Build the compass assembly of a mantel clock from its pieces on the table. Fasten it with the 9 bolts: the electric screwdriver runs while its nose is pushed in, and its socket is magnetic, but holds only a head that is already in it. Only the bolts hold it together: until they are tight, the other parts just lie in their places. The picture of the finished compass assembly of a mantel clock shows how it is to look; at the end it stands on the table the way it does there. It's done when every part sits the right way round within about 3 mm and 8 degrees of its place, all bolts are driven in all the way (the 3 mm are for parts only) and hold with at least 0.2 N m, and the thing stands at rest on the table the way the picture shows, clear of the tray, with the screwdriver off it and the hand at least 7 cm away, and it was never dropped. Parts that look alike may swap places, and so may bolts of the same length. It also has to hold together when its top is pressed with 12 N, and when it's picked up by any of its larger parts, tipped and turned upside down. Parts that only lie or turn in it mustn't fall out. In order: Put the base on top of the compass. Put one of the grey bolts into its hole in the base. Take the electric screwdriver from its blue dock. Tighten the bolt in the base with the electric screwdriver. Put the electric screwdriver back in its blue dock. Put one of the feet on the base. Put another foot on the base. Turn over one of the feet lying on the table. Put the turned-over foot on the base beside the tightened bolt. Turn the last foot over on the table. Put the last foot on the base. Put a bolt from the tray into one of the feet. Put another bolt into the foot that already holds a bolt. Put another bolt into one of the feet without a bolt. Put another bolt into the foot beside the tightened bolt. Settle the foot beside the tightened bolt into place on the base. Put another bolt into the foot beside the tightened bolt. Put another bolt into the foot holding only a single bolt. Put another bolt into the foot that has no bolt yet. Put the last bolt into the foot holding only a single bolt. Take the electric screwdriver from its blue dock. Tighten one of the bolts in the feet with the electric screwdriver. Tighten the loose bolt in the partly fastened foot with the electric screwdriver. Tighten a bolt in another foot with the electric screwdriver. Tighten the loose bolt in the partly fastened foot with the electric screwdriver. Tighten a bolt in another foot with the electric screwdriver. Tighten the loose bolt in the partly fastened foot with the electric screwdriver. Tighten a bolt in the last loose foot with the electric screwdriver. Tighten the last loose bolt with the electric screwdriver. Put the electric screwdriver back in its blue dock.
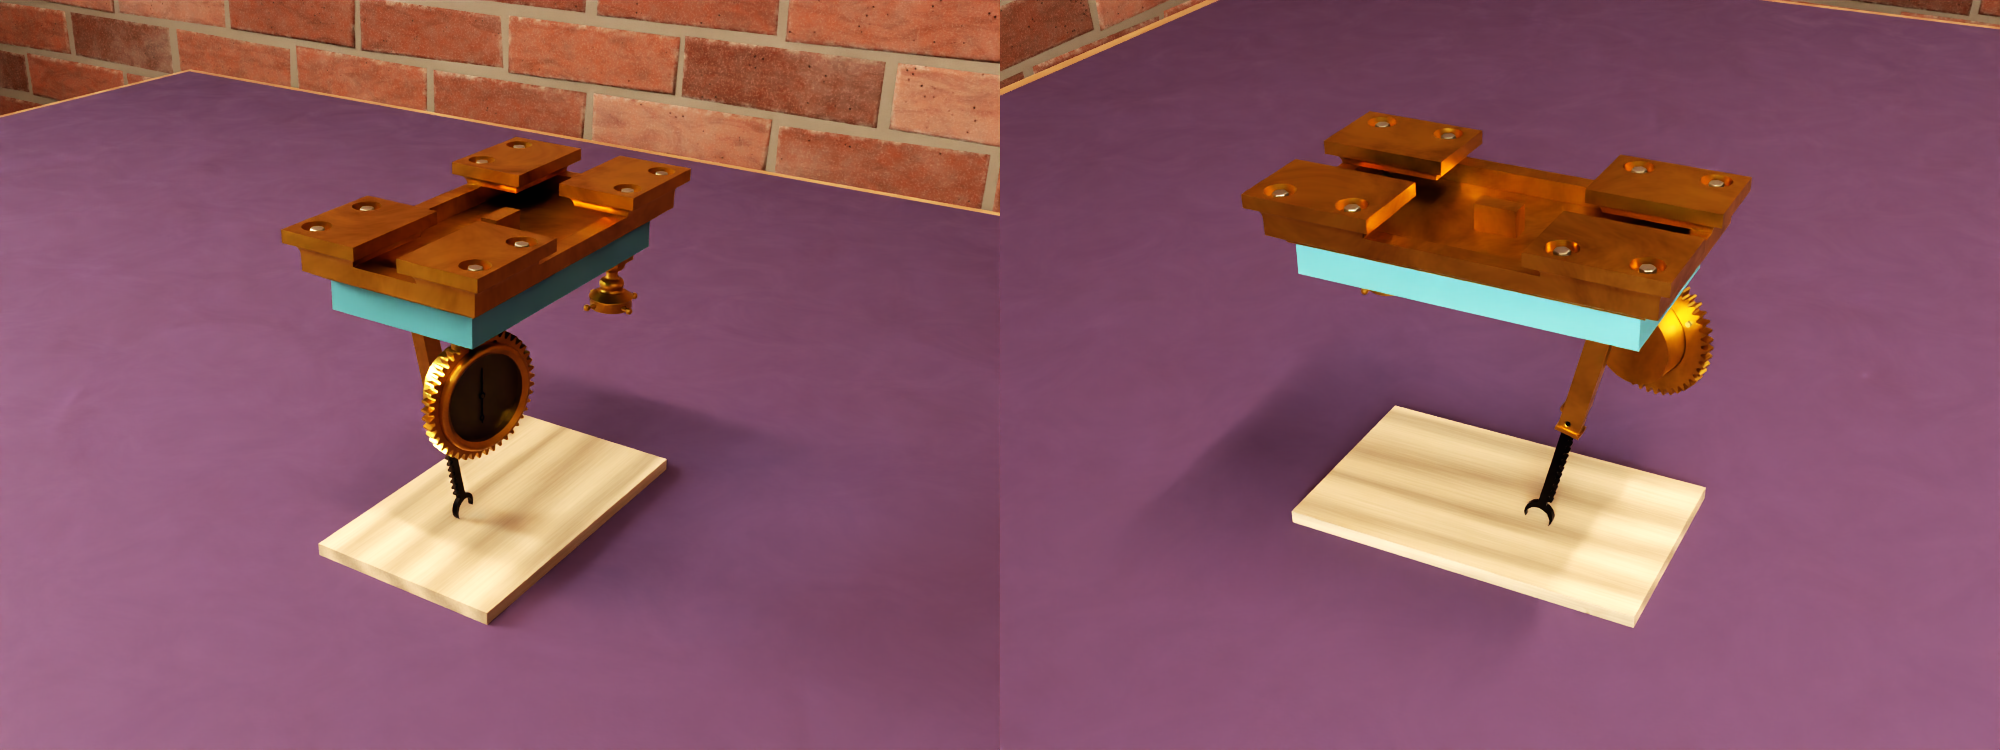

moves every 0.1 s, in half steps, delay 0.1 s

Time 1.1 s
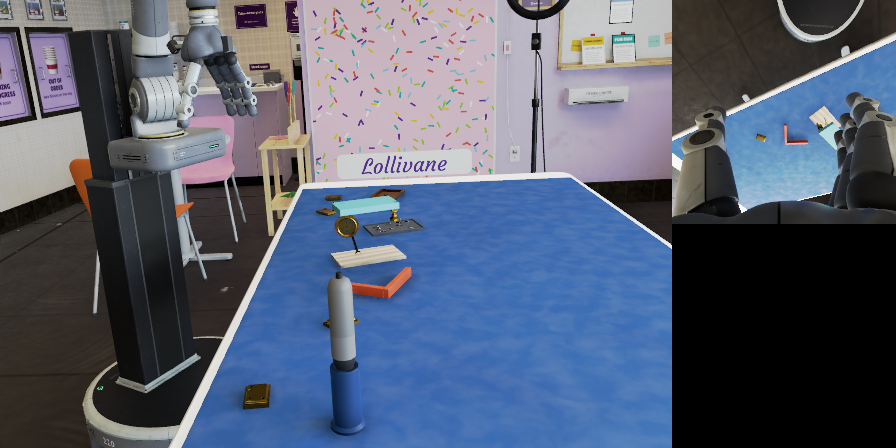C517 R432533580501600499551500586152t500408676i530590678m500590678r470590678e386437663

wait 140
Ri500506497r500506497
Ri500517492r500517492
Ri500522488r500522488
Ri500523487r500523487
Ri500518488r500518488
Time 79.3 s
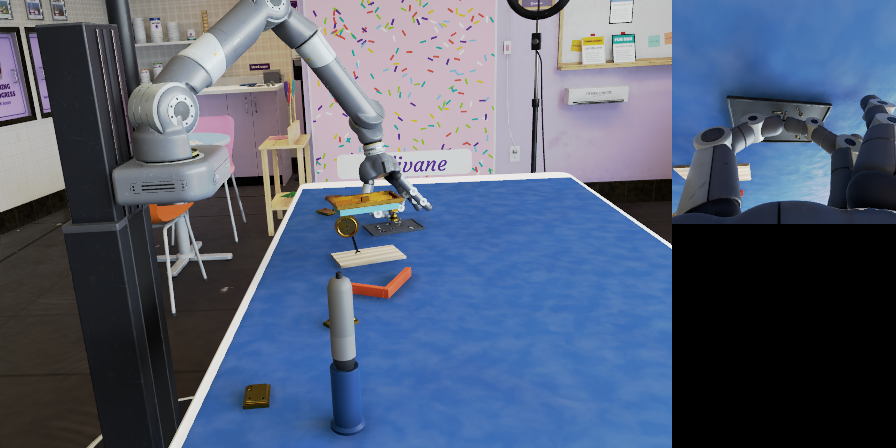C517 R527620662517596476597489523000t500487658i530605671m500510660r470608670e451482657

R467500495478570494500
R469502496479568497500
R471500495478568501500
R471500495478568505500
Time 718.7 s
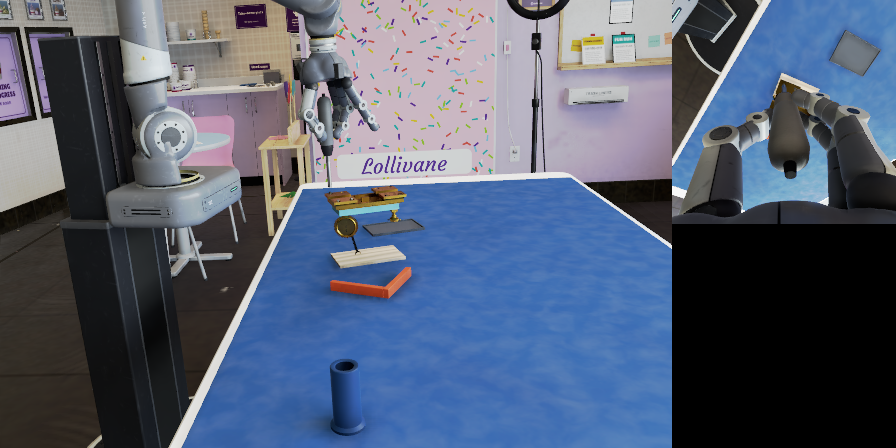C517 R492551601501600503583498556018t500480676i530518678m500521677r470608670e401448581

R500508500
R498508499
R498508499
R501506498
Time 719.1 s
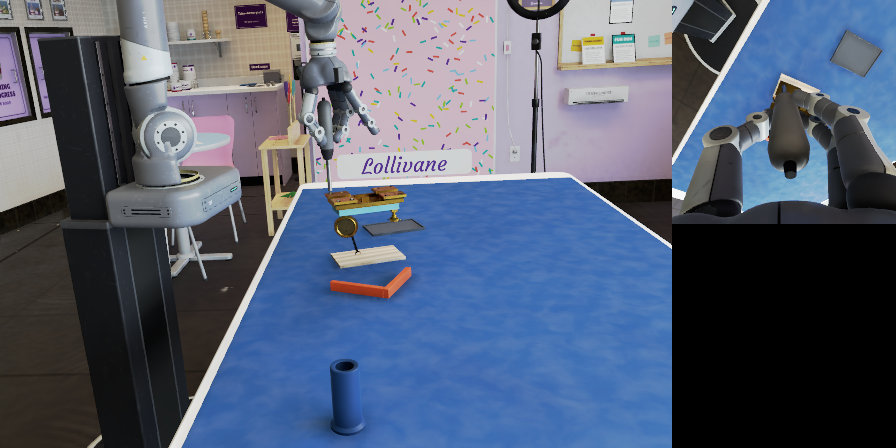C517 R492553601501600503583498556018t500480676i530518678m500521677r470608670e401448582

R501506498
R500508500
hold
hold
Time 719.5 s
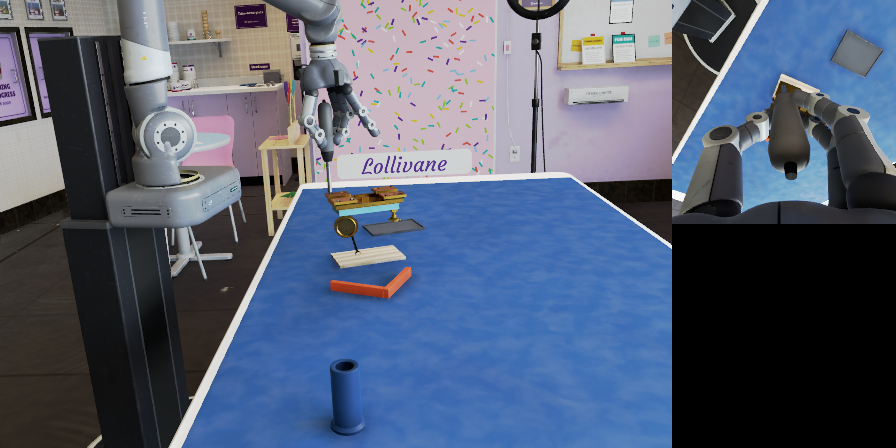C517 R492554601501600503583498556018t500480676i530518678m500521677r470608670e402447582

hold
R498504499
hold
hold
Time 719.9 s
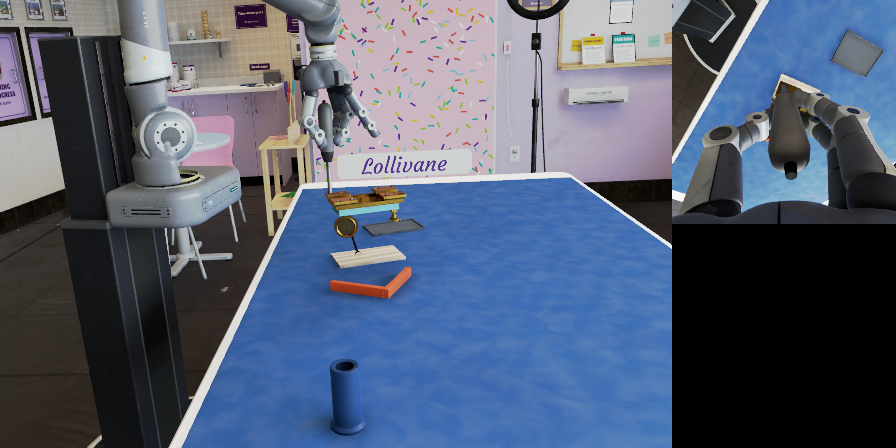C517 R492554601501600503583498556018t500480676i530518678m500521677r470608670e402447582

Rm500481493
hold
R500504500
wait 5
R500506500
hold
hold
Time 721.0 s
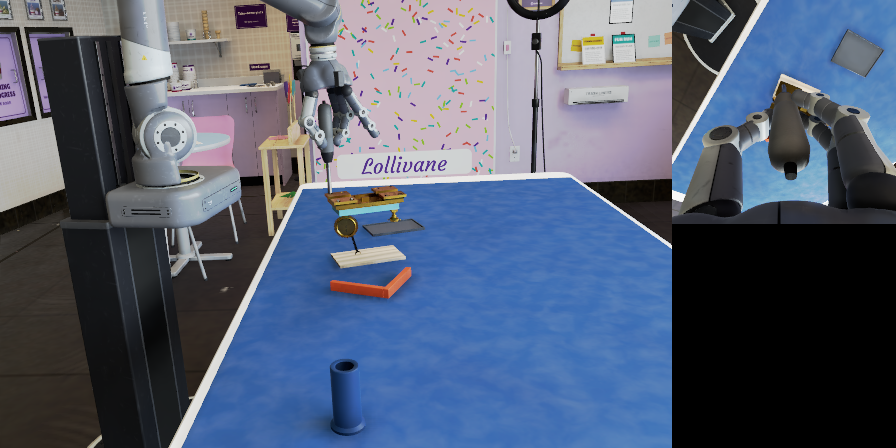C517 R492554601501600503583498556018t500480676i530518678m500521677r470608670e402447582

R497504501
hold
hold
R500506500
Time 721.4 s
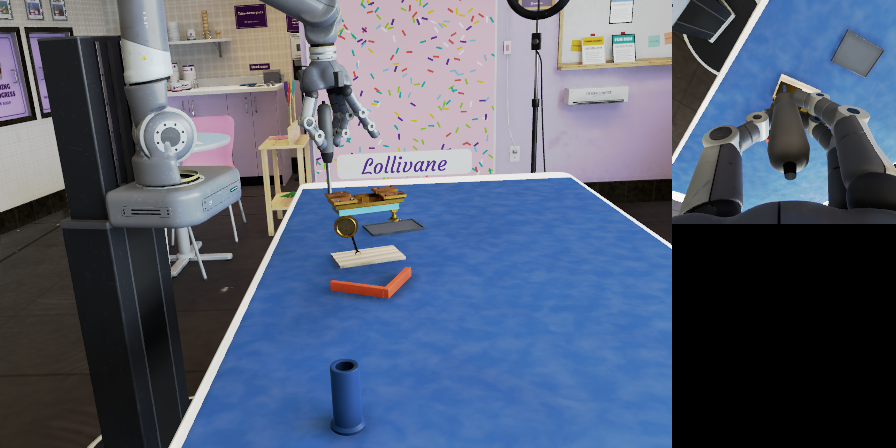C517 R492554601501600503583498556018t500480676i530518678m500521677r470608670e402447582

hold
R500506500
R499506502
R499506502
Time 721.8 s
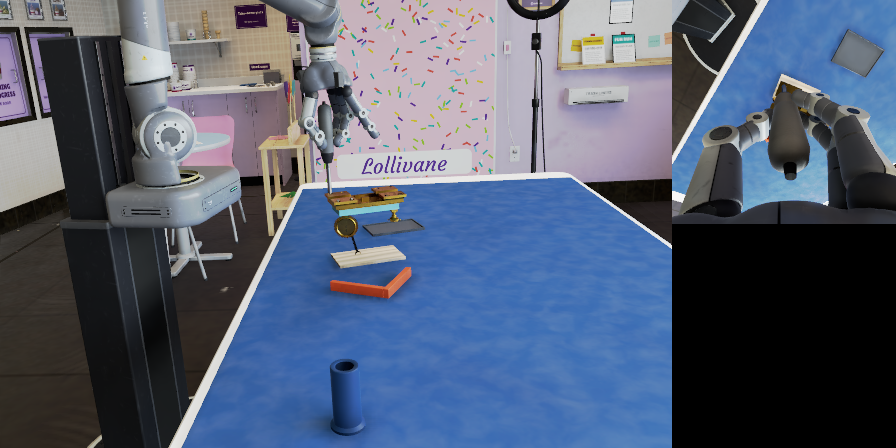C517 R492555601501600503583498556018t500480676i530518678m500521677r470608670e402447582

R499506502
hold
R500506500
R498508499
